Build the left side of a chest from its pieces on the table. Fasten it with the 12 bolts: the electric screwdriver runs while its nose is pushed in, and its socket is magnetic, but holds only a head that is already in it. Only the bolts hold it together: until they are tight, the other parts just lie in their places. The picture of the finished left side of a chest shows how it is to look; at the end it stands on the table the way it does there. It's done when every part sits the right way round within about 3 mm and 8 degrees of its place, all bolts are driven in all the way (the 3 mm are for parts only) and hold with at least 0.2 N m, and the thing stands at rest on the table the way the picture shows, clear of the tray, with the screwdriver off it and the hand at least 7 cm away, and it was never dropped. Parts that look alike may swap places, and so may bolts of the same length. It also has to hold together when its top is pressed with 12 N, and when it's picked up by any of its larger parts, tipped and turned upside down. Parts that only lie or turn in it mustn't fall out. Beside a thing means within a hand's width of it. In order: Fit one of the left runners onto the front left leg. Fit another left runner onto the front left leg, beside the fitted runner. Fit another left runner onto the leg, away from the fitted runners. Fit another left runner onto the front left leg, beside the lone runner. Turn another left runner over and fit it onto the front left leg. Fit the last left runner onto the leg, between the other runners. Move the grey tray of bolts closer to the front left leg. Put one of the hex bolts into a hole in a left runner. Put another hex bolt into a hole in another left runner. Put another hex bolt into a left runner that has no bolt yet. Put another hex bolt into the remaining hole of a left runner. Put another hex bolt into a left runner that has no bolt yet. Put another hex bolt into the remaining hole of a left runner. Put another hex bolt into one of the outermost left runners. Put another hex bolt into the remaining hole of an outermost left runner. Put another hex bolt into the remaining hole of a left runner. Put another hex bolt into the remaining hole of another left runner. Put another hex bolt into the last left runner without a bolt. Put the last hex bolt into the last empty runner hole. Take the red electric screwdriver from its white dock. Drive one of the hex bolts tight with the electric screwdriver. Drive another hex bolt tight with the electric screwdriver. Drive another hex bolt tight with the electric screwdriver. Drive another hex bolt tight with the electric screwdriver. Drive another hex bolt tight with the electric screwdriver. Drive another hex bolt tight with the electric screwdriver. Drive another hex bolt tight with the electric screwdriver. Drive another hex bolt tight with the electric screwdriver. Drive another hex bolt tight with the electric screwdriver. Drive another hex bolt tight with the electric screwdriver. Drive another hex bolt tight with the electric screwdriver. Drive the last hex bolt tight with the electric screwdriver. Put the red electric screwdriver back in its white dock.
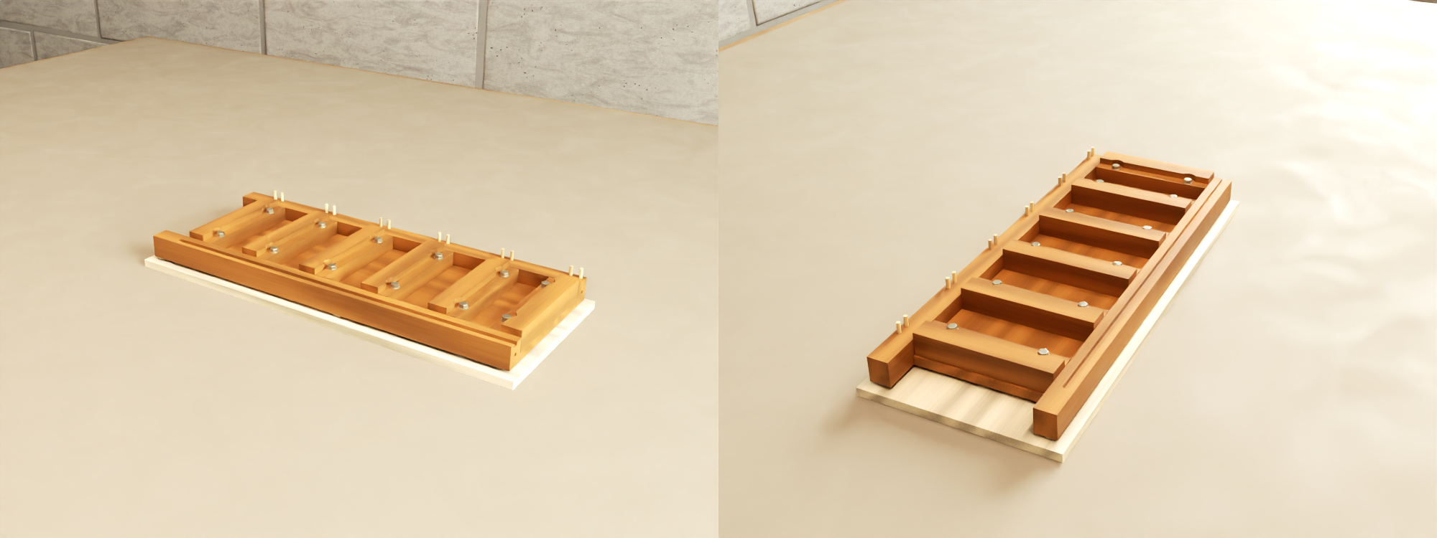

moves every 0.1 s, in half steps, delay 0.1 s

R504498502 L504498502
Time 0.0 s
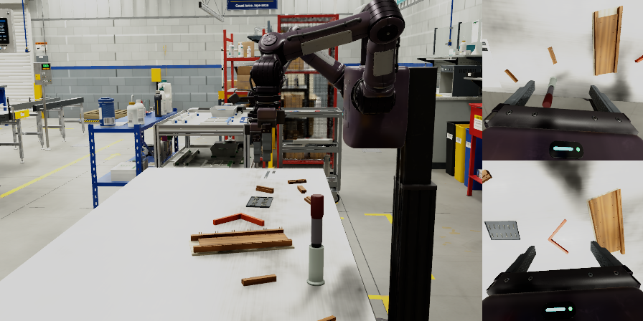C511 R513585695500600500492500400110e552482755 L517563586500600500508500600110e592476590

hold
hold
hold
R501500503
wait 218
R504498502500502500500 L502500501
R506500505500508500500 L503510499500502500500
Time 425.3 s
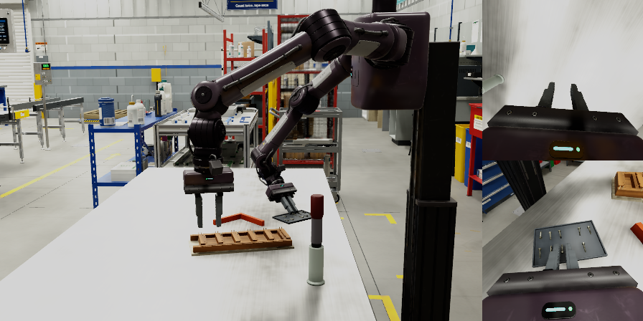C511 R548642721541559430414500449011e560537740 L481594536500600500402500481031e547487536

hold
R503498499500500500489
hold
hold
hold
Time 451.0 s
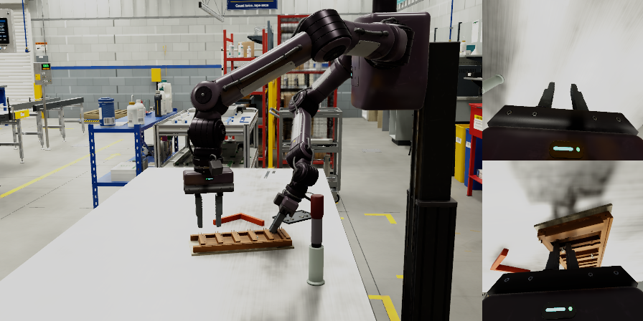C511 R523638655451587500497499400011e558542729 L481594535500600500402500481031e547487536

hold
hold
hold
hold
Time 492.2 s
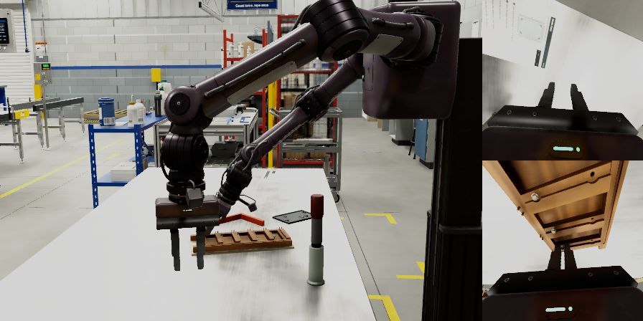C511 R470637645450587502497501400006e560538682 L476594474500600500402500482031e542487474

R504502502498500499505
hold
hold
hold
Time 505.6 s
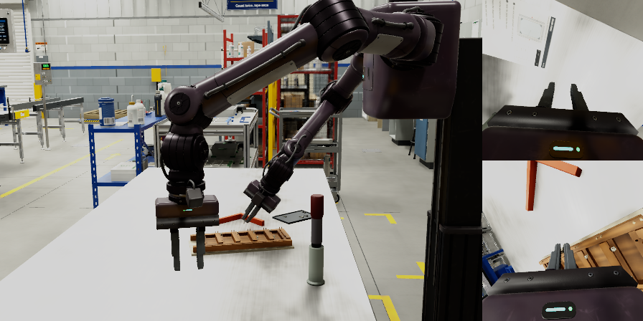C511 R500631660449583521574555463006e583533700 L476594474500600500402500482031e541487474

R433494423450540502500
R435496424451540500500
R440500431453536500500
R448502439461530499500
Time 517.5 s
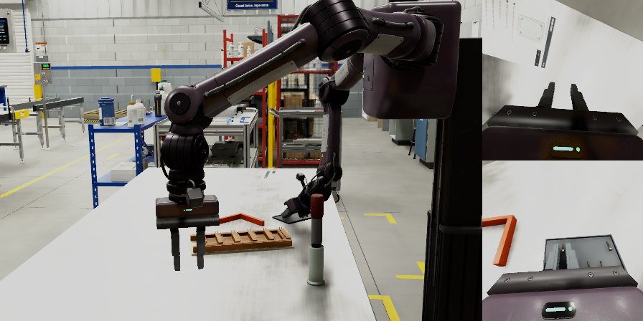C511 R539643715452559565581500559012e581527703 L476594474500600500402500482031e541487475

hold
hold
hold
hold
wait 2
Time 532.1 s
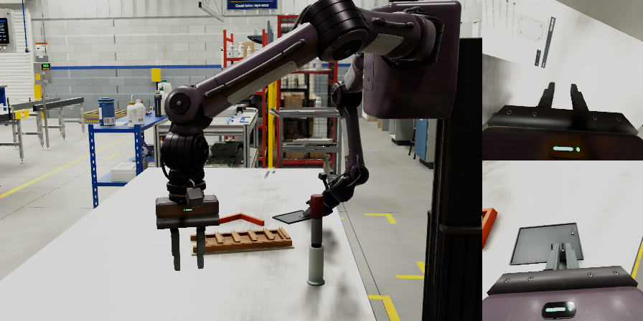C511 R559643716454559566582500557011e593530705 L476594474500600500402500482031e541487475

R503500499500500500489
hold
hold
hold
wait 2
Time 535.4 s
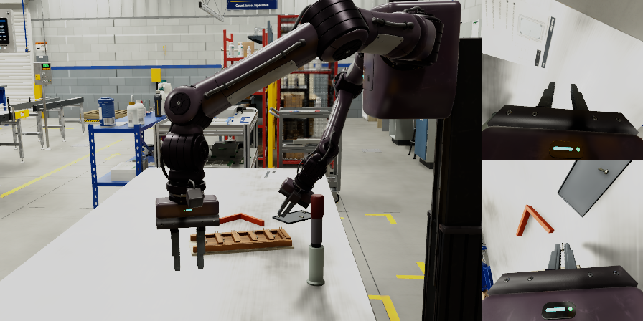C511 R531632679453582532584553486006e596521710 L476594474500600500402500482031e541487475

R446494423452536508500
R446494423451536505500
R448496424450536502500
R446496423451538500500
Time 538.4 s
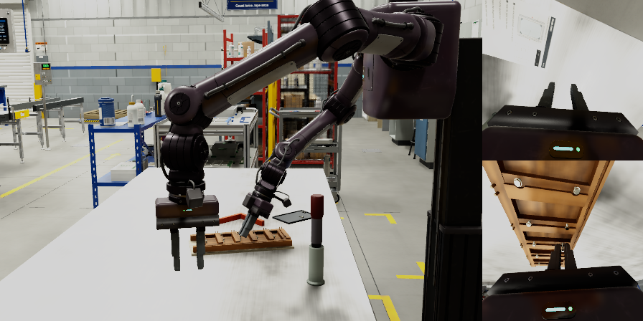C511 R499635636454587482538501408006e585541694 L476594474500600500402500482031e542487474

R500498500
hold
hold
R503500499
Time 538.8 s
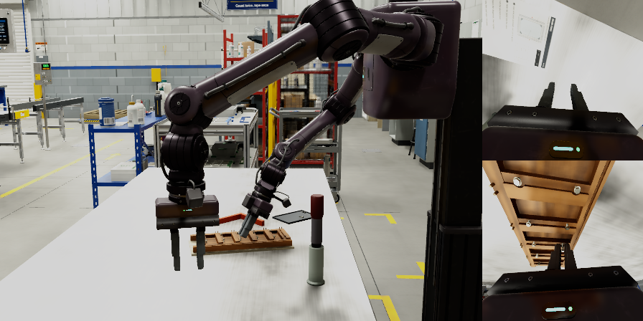C511 R499636636454587482538501408006e585542694 L476594474500600500402500482031e542487474

R502502501
R504502502
hold
hold
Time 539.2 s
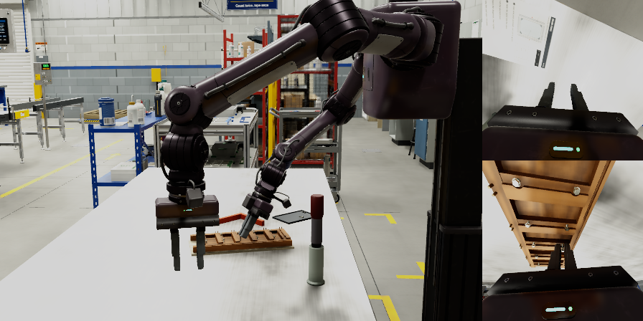C511 R499636636454587482538501408006e585542694 L476594474500600500402500482031e542487474

hold
hold
hold
R502502501
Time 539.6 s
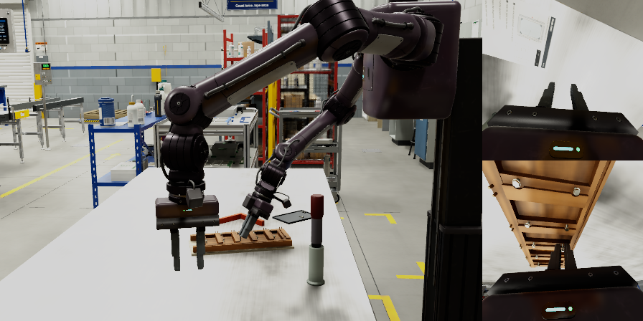C511 R499636636454587482538501408006e585542694 L476594474500600500402500482031e542487474

R502506501
R502506501
R502506501500502500514
R502504501500500500505
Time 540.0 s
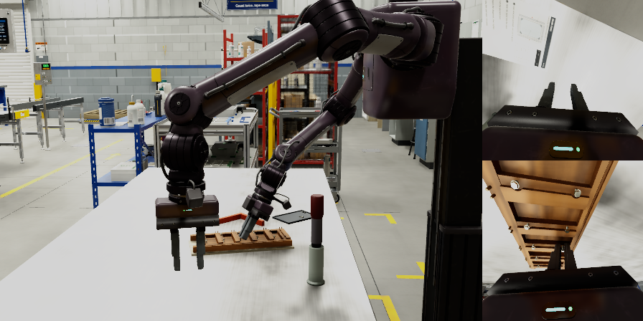C511 R499637636454587482538501407006e585542693 L476594474500600500402500482031e542487474

R502500501500500500500
hold
hold
hold
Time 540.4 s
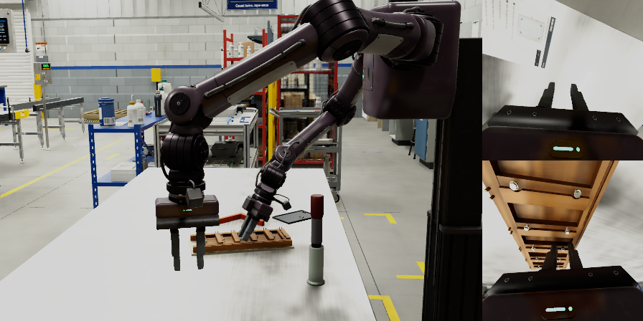C511 R499638636454587483537501407020e585542693 L476594474500600500402500482031e542487474

hold
hold
hold
hold
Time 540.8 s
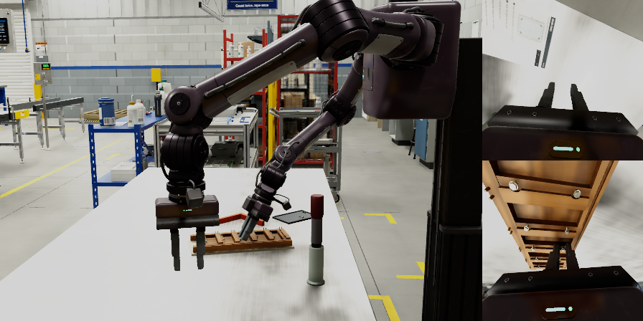C511 R499638636454587483537501407011e585542693 L476594474500600500402500482031e542487474

hold
hold
hold
hold
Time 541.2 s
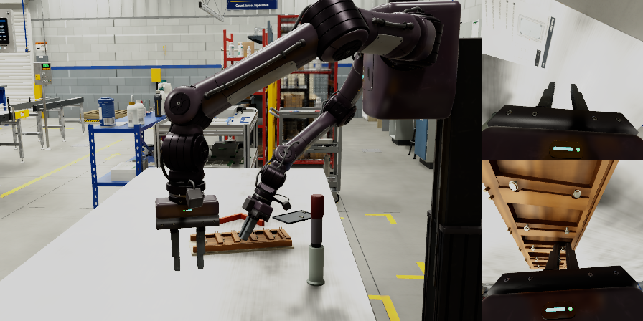C511 R499638636454587483537501407011e585542693 L476594474500600500402500482031e542487474

hold
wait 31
R504496502
R504492502
R501488503
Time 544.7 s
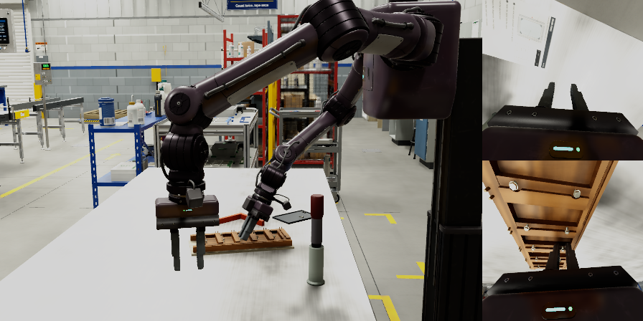C511 R499638636454587483537501407011e585542693 L476594474500600500402500482031e542487474

R502484505502498501500
R506480510504496500500
R514480518511492501500
R523482531518486504500
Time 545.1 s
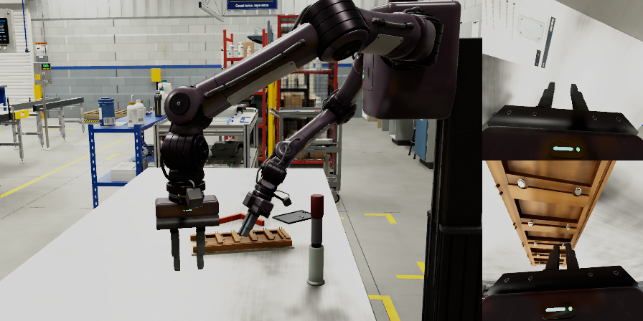C511 R500634637455587483539503408011e585541695 L476594474500600500402500482031e542487474

R534486545525480503500
R545490562534472503500
R552494572541468502500
R555498574544466501500
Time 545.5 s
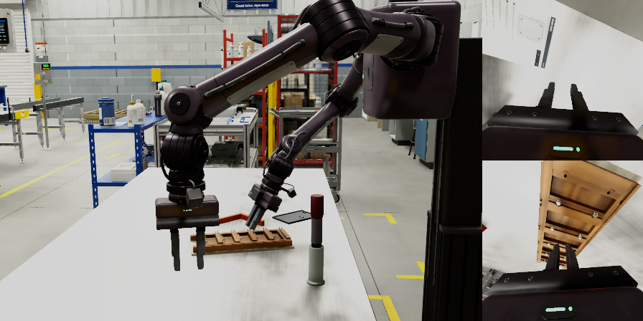C511 R507631646454589493552521418011e589534701 L476594474500600500402500482031e542487474

R555498574545464500500
R556500576546462498500
R555504578546462496500
R556504581547464494500
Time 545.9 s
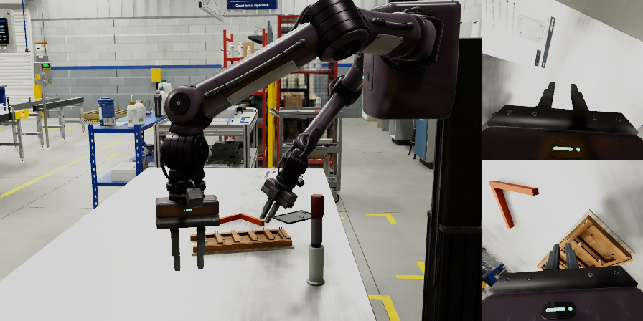C511 R517631660454588509570542442011e593525707 L476594474500600500402500482031e541487475

R557502579546466491500
R560502578547466490500e505474512
R560504578547464490500
R559504580546466487500
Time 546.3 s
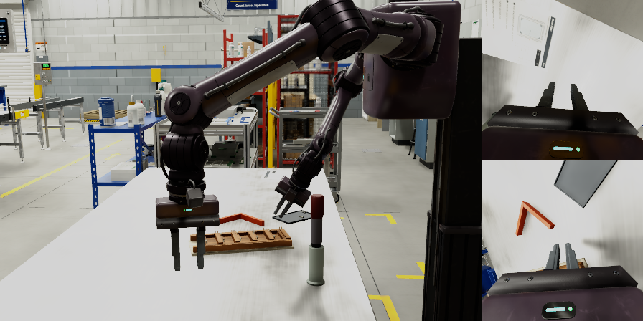C511 R532631680454584530585551486011e596519711 L476594474500600500402500482031e541487475

R560504578546468483500
R558506577547468481500
R554508575547468481500
R554508575546470478500
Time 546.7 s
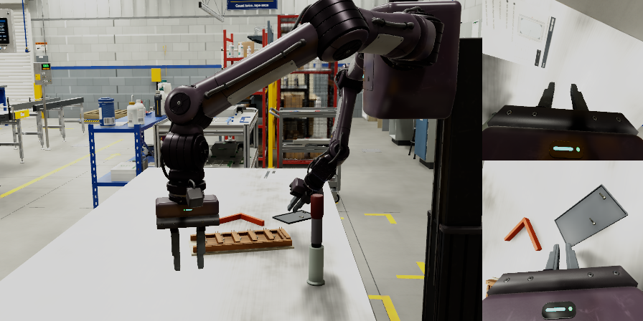C511 R545633698455576547589537525011e598517711 L476594474500600500402500482031e541487475

R553508573545472475500
R551510569543476476500
R544512561536480480500
R533512547529484485500
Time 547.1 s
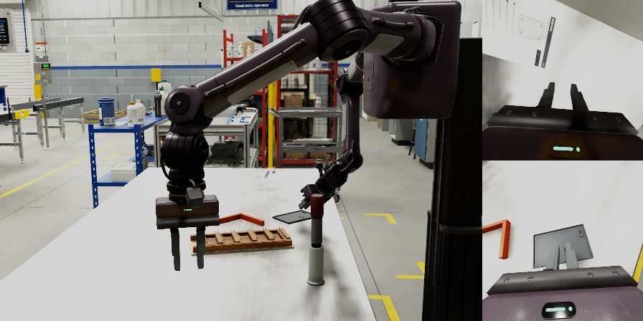C511 R556635714456566561585508553011e598520710 L476594474500600500402500482031e541487475

R523510531520488490500
R516508517512494493500
R510506507506498496500
hold
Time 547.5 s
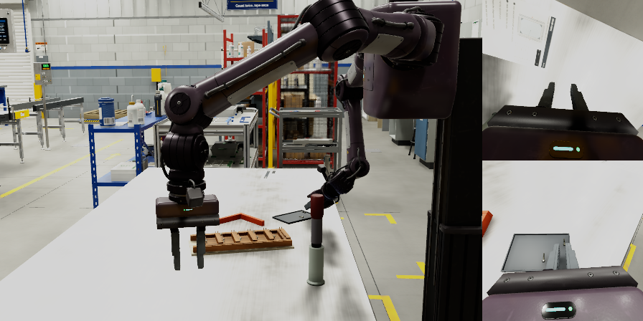C511 R562637722456559568579491560011e597524708 L476594474500600500402500482031e541487475

R502500501
hold
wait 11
R499500502
R496502509
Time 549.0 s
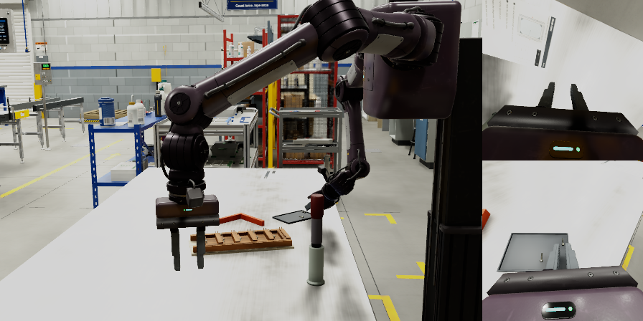C511 R562638722456558568579490560011e597525708 L476594474500600500402500482031e541487475

R492506516500498500500
R489512523500496500500
R487516522
R490516515
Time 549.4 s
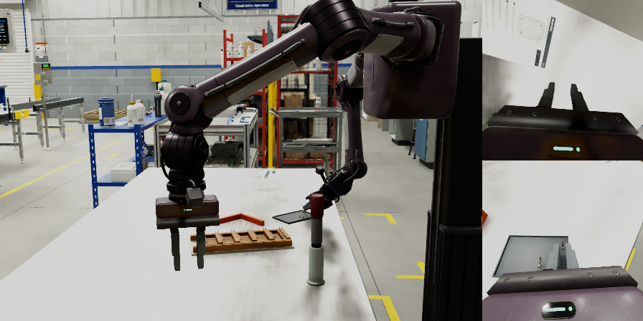C511 R560639726455558568578489561011e597525708 L476594474500600500402500482031e541487475

R496514507
R499508502
R500504500
hold
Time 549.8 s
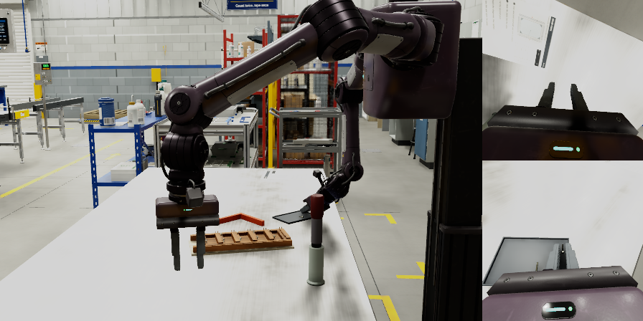C511 R558642728455558567578489562012e596527707 L476594474500600500402500482031e541487475

hold
R500502500500498500489
hold
hold
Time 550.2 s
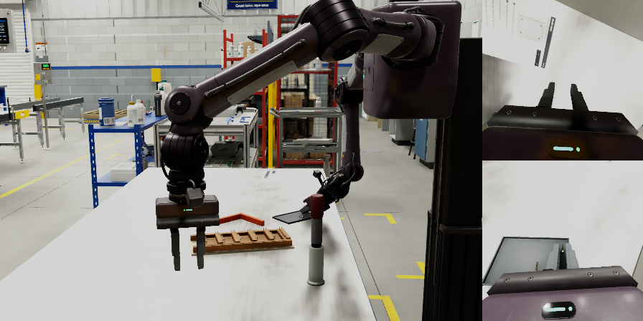C511 R558642728454558567578489562012e596527707 L476594474500600500402500482031e541487475

hold
R499502497497500501500
hold
hold
hold
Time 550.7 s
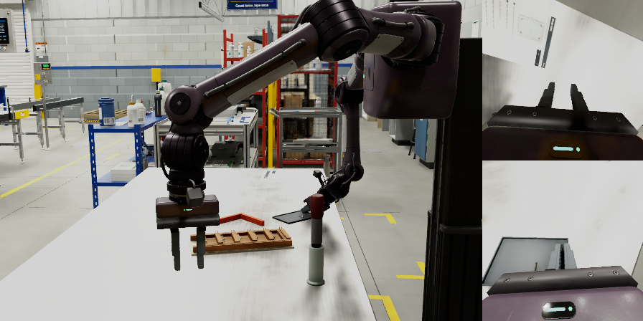C511 R558642728455558568578489562006e596527707 L476594474500600500402500482031e541487475

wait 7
R497500496
R499498497
R499492497
R498484495499498497500
R499480488501498494500
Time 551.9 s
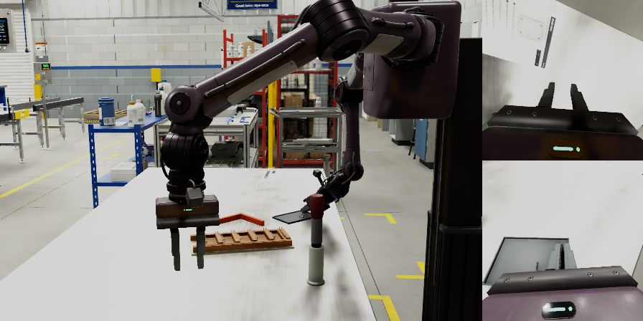C511 R558642728454559567578490562006e596526707 L476594474500600500402500482031e541487475

R494478477500496487500
R485474462499490475500
R477476447498486463500
R474482439498484459500
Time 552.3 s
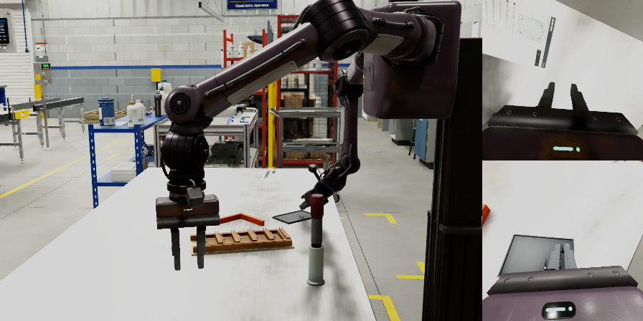C511 R556637723459564565573481565006e597520710 L476594474500600500402500482031e541487475

R474486439496484458500
R475488441495484460500
R475488441494484462500
R477492438493484459500
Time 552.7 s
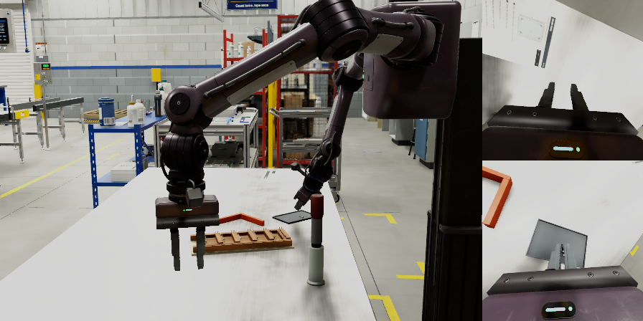C511 R551634711471575560558464573006e596515712 L476594474500600500402500482031e541487475

R479492438493482459500
R477494433491480455500
R474496425488478452500e436566453
R473496418486476451500
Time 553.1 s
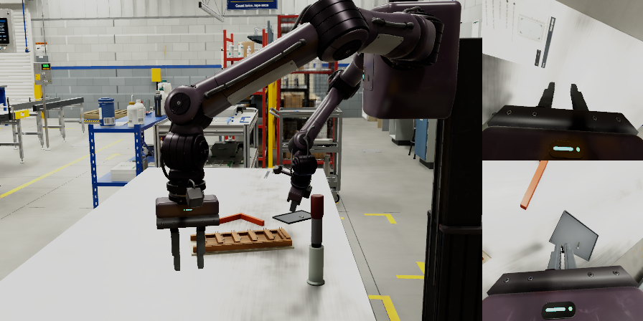C511 R544632695490586551530454584006e590523708 L476594474500600500402500482031e541487475

R471496413483474449500e404548433
R474496412480474450500e379508434
R474494421482476455500e371474437
R473494431482476460500e384468432
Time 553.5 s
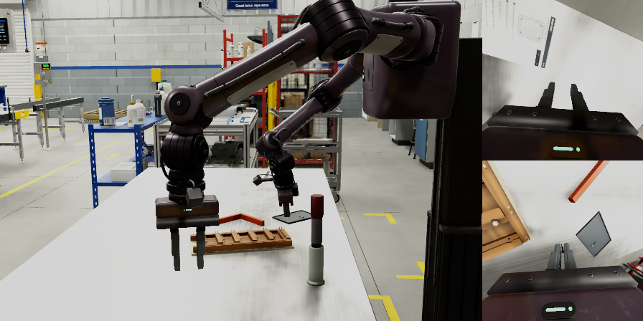C511 R537631676514591539495461592006e570531696 L476594474500600500402500482031e541487475

R474498434481478462500e405476425
R477502438479480465500e422486418
R480504450484484474500
R485506466489488481500e463502440
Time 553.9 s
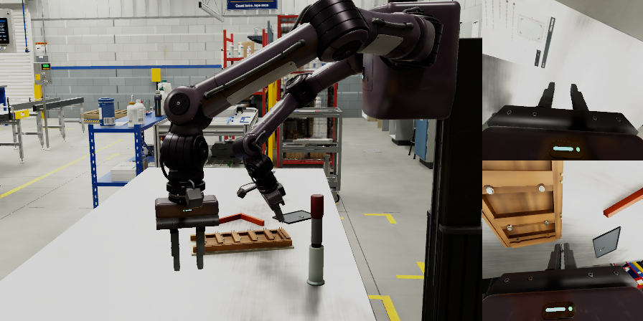C511 R531631661535589530470480593006e549525681 L475594474500600500402500482031e542487474

R494508481492494489500
R497508492495498496500e486498473
hold
hold
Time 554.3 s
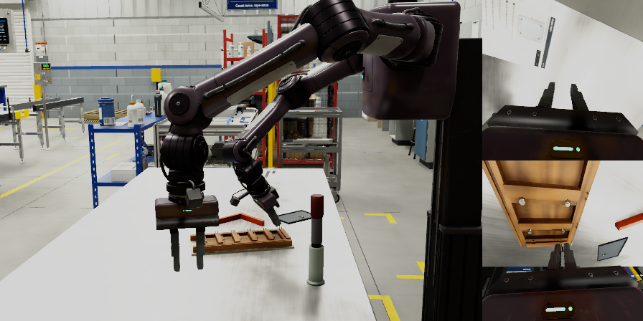C511 R529633656542587527463490592006e543525672 L476594474500600500402500482031e542487474

hold
hold
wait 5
R502500501
R501504503
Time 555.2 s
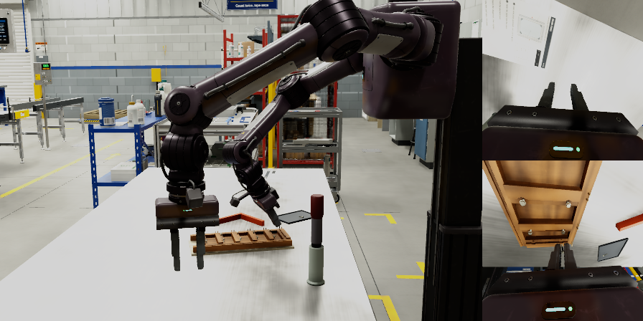C511 R529633656542587527463490592006e543525672 L476595474500600500402500482031e542487474

R501508503e493498488
R504510502
R502508501e493498483
R504510502
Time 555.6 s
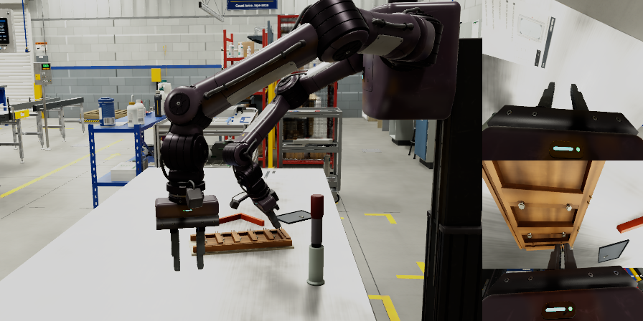C511 R529635656542587527463490592006e542525670 L476594474500600500402500482031e542487474

R501508503
Re493496488
R501500503
Re490494488
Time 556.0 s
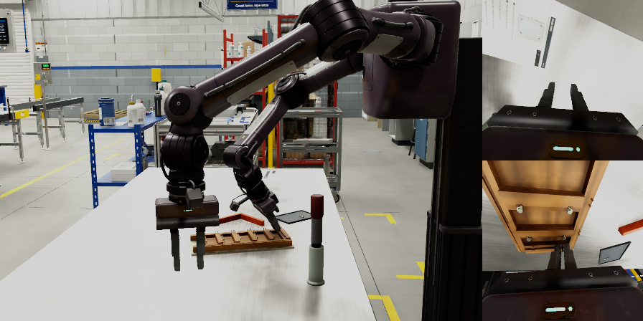C511 R528636656542587527463490592006e541524668 L476595474500600500402500482031e542487474

R502500501
hold
Re493496488
R504502502
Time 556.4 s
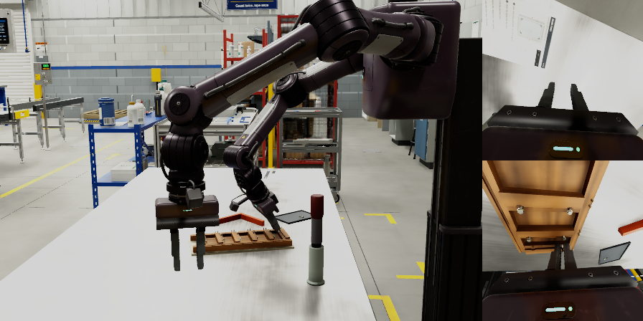C511 R528636656542587527463490592006e540523668 L476594474500600500402500482031e542487474

hold
hold
hold
hold
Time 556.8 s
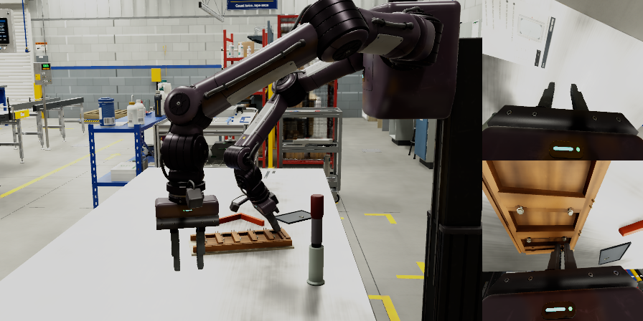C511 R528637656542587527463490592006e540523667 L476595474500600500402500482031e542487474

hold
R502500501
R502502501
R504506502
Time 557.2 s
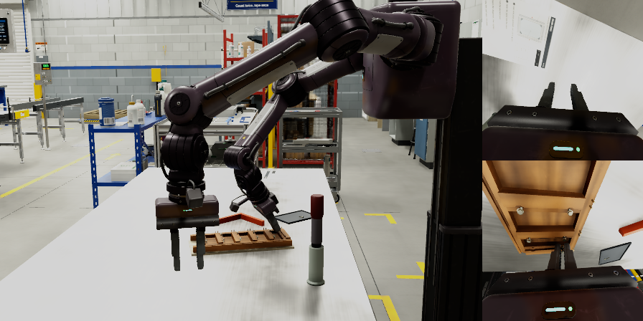C511 R528637656542587527463490592006e540523667 L476594474500600500402500482031e542487474

R504506502
R503506504500500500515
R503502504500500500505
R504500502
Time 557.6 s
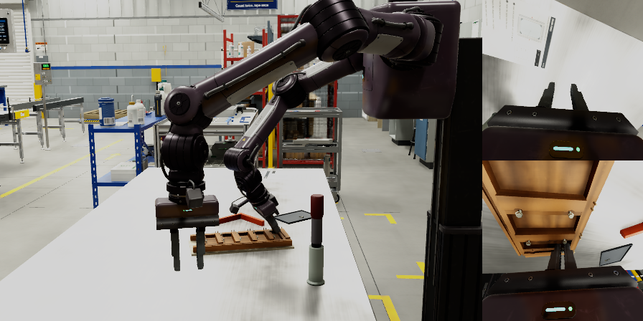C511 R528638656542587527463490592006e540524666 L476594474500600500402500482031e542487474

hold
hold
hold
hold
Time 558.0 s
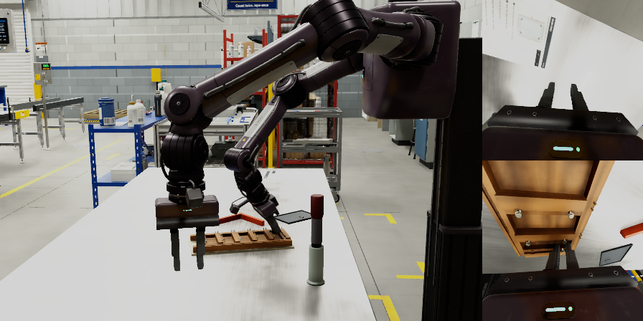C511 R528639656542587527463489592011e540524666 L476594474500600500402500482031e542487474

hold
hold
hold
hold
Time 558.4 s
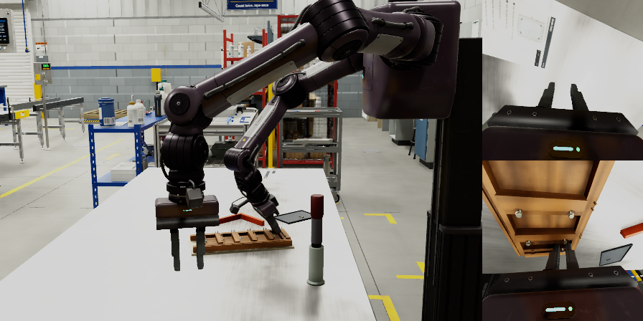C511 R528638656542587527463489592011e540524666 L476595474500600500402500482031e542487474

hold
hold
hold
R502498501
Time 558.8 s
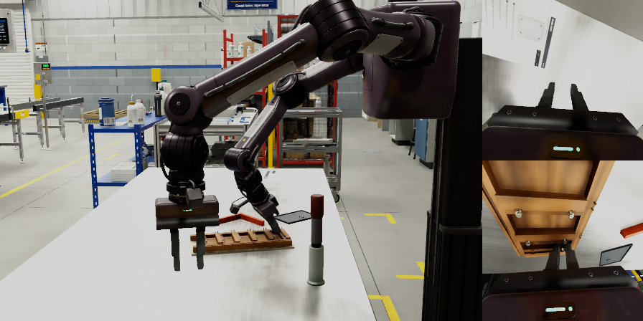C511 R528638656542587527463489592011e540524666 L476595474500600500402500482031e542487474

R502494501
R502490501
R504486502
R505482504501500503500
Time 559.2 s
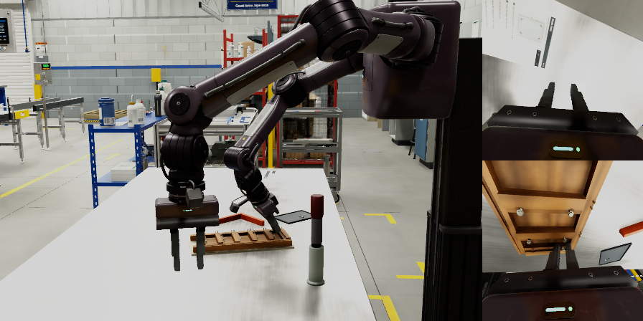C511 R528637656542587527463489592011e540523666 L476595474500600500402500482031e542487474

R505480509504502506500
R510482516505508512500
R517484524511512519500
R523488536515516528500
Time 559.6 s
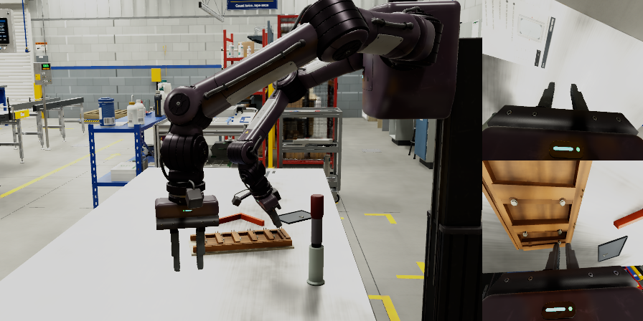C511 R529634657539588528466485593011e541520672 L476595474500600500402500482031e542487474

R531492546518522536500
R535496555519526543500
R535500560518528545500
R535502560517530546500
